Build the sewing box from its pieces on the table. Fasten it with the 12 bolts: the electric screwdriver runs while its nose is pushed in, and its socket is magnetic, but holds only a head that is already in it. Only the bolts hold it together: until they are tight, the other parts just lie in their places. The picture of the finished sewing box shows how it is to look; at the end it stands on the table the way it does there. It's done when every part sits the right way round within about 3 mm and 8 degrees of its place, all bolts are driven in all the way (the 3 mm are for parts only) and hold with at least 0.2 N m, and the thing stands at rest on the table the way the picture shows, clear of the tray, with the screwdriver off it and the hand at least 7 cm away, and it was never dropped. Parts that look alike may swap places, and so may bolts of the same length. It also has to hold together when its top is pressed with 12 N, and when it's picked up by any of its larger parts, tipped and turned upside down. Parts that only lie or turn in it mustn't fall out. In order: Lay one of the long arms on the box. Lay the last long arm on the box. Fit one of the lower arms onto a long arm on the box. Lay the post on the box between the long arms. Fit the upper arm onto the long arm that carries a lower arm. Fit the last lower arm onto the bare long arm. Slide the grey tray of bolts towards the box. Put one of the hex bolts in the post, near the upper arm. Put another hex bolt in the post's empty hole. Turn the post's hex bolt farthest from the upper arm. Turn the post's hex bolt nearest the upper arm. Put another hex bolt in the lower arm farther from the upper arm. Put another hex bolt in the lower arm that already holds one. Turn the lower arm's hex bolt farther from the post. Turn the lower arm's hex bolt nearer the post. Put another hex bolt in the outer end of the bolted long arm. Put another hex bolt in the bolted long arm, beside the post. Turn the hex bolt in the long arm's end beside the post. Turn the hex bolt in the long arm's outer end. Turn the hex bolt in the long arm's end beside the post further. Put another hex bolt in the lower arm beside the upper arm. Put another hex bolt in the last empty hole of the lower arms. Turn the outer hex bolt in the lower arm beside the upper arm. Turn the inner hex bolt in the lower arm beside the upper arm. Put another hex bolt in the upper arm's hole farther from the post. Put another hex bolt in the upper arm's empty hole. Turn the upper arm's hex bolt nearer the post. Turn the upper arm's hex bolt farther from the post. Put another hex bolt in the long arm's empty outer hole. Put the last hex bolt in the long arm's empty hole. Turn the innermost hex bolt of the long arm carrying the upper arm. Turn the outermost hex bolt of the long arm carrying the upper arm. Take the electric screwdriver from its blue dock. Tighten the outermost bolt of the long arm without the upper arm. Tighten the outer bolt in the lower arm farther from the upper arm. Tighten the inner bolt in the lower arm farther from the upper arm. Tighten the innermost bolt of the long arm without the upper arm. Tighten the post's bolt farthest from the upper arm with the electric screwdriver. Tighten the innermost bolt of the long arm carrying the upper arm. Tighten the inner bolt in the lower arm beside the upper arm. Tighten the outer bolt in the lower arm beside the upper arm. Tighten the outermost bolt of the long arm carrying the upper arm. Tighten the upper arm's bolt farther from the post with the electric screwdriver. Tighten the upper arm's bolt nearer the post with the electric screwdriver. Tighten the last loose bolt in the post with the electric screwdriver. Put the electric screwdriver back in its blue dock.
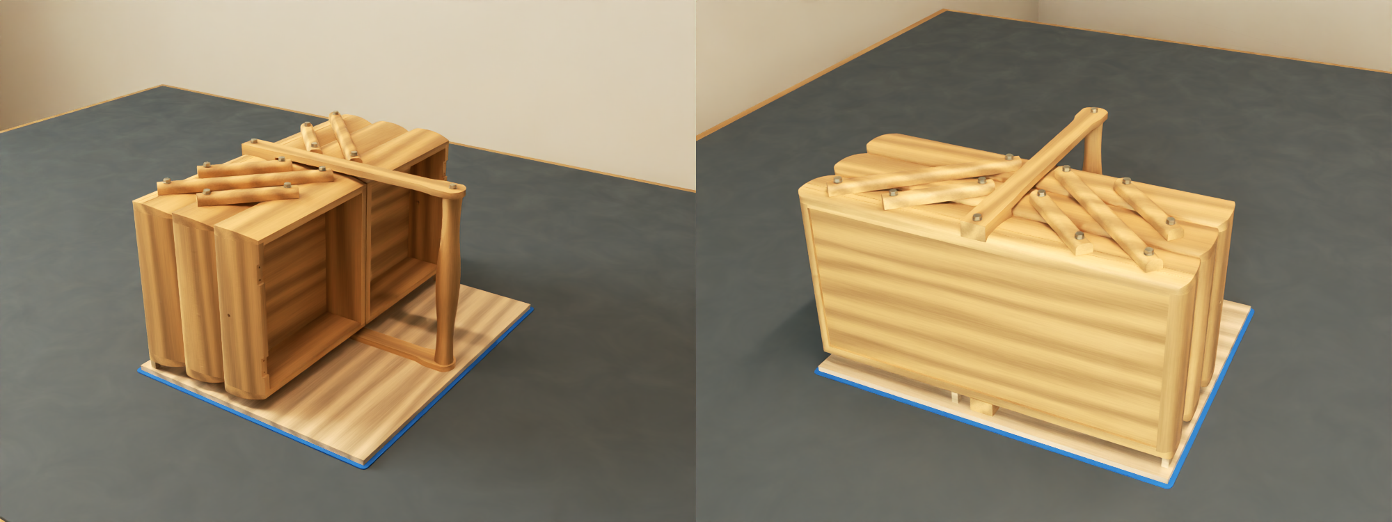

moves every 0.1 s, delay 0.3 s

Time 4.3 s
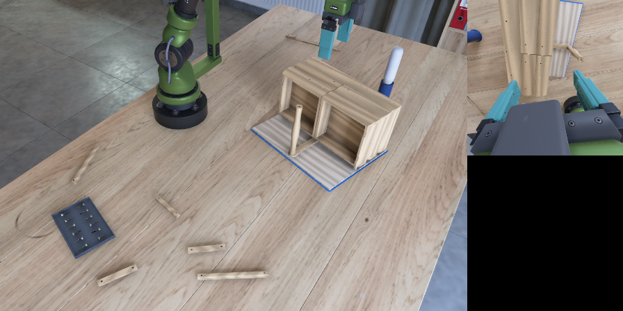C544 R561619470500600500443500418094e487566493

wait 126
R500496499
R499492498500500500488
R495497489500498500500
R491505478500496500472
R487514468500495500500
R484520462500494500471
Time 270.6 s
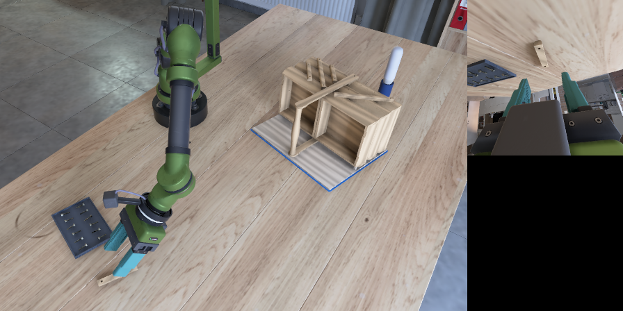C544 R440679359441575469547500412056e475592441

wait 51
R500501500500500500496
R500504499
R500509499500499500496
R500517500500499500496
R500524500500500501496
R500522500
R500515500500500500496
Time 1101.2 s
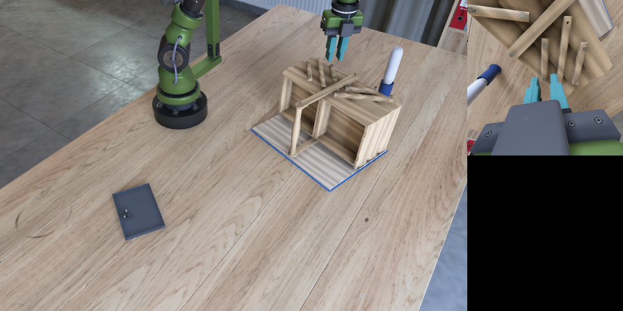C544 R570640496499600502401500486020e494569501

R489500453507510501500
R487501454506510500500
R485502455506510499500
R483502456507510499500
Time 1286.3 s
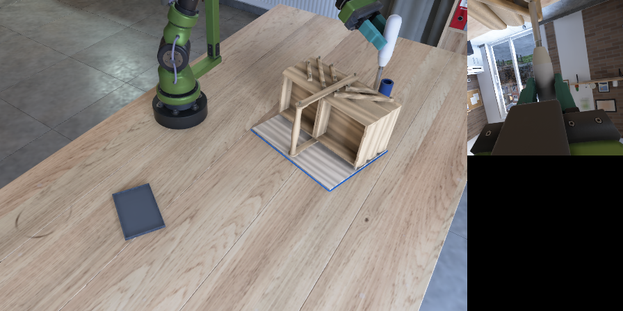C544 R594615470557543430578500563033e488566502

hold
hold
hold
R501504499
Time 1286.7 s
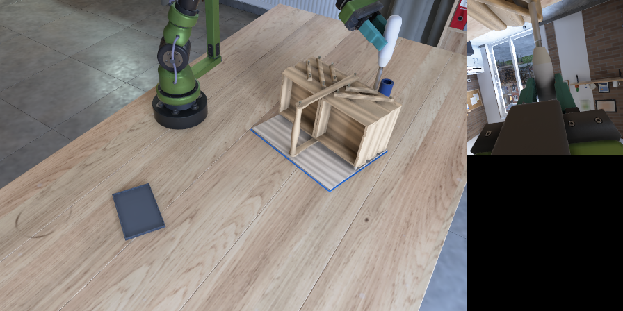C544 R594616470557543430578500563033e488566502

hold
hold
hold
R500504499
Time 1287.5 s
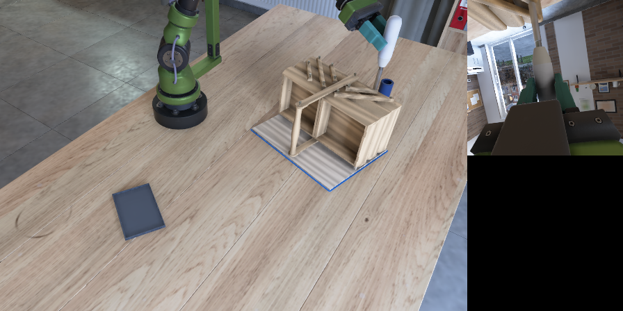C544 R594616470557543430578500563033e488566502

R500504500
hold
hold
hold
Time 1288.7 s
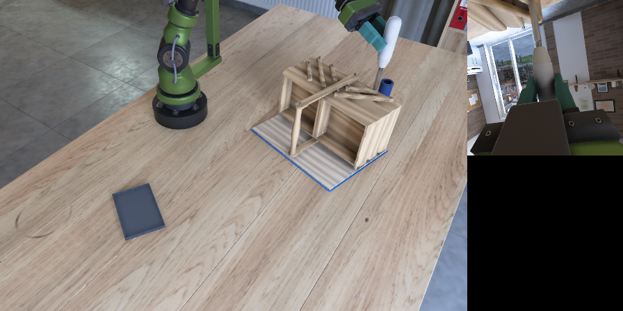C544 R594616470558543431577500564033e488566502

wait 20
R500499500
R500494500
R498486500500499500500
R494475501500497500500
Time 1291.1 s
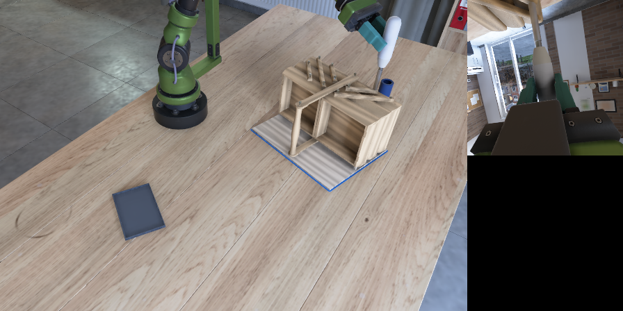C544 R594616470557543430578500563033e488566502

R482478503500491500500
R469490505500485500500
R465499505500484500500
R470502505500487500500
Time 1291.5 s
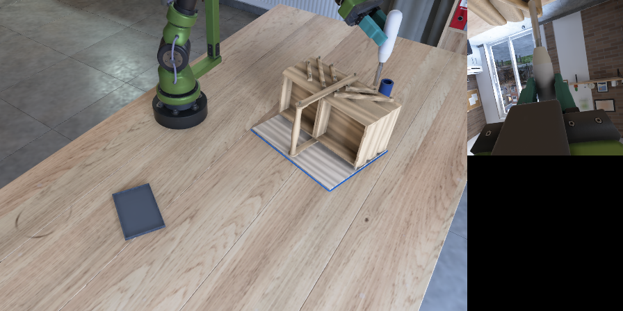C544 R593611470558543431576500565033e485565502

R481506503500492500500
R492508501
R498506500500499500500
hold
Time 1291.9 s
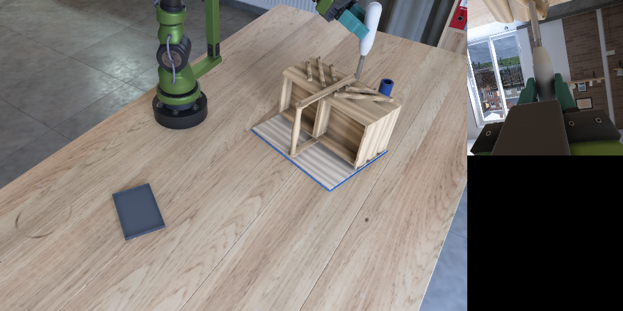C544 R580609472572543445561500579033e464561501

hold
hold
hold
hold
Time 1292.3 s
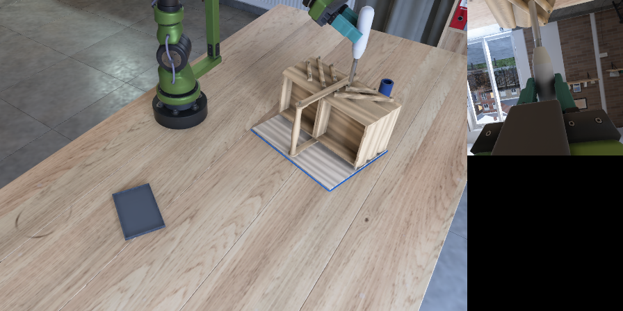C544 R578612472573543448558500581033e462561501

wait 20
R500501500
R499503499
R499504499
R500503500
R500502500
R499502500
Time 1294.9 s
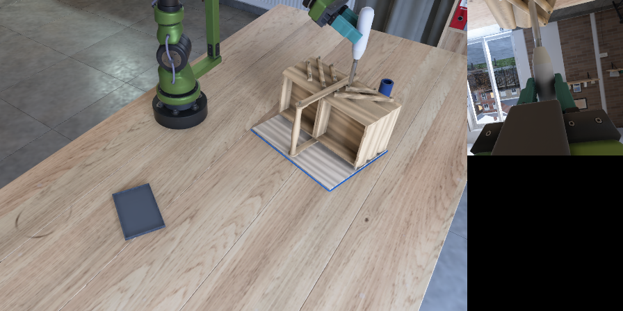C544 R578612472573543448558500581033e462561501

R499501501
R498501502
R498501501
R499501498
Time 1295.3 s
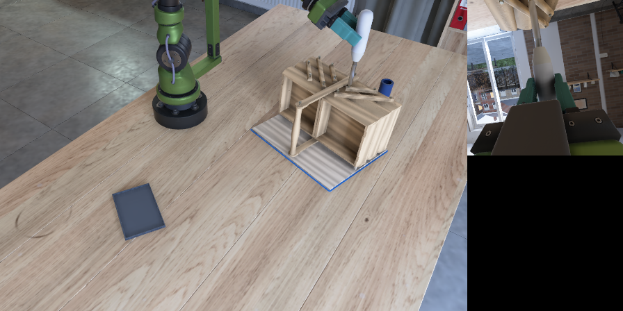C544 R577613472574543448558500581033e462561501

R501502497
R502502497
R502501499
R502499500
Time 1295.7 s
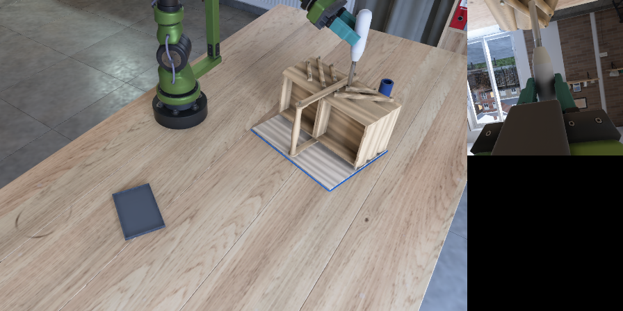C544 R577613472574543448558499581033e462561501

R502499501
R502499502
R501499503
R500499503
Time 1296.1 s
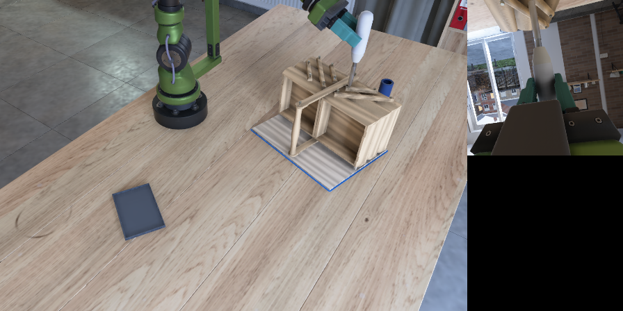C544 R578614472573544448558499581033e463561501

R499499502
R498499501
R499500500
hold
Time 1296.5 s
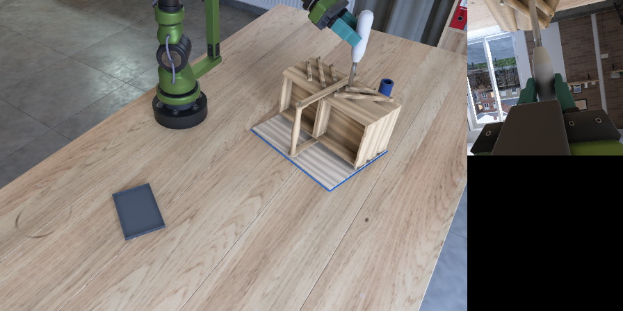C544 R578614472573543447559501581033e463561501

R501502499
R501503499
R500503499
R500503500
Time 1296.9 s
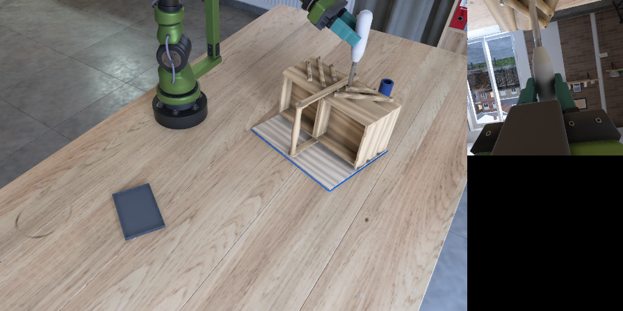C544 R577614472574543448558500581033e463561501

R500504499
hold
R500504500
hold
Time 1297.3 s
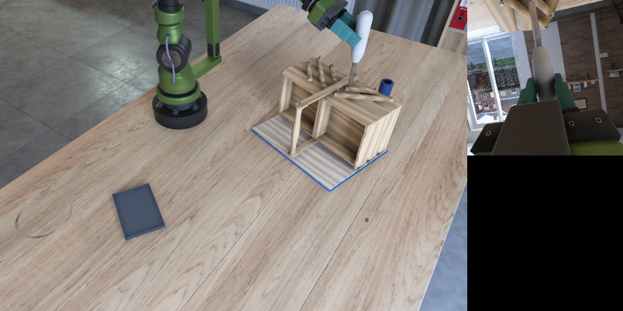C544 R577614472574543448558500581033e463561501

R500504500
hold
hold
R500504500500500500500
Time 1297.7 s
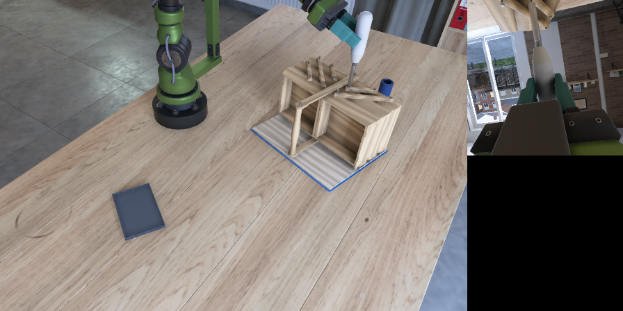C544 R577614472573543447558500581033e463561501

hold
hold
R501503499
hold
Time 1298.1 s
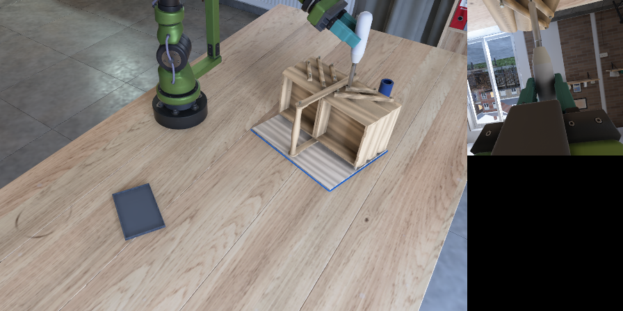C544 R577615472574543447558500581033e463561501

hold
hold
hold
hold
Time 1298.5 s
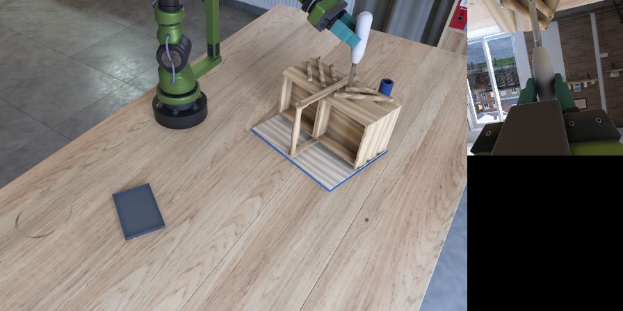C544 R578615472573543447558500581033e463561501

hold
hold
hold
hold
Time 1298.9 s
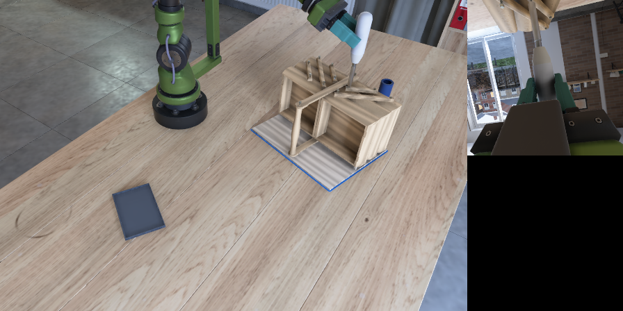C544 R578615472573543447558500581033e463561501

hold
hold
hold
hold
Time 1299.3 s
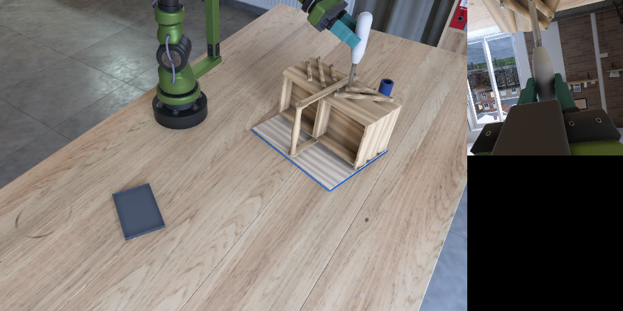C544 R578615472573543447558500581033e463561501

R500503499
R500504500
hold
hold
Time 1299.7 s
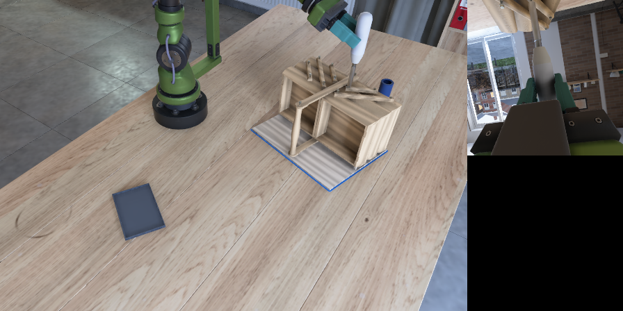C544 R578615472573543447558500581033e463561501

R500503499
hold
hold
R500504499
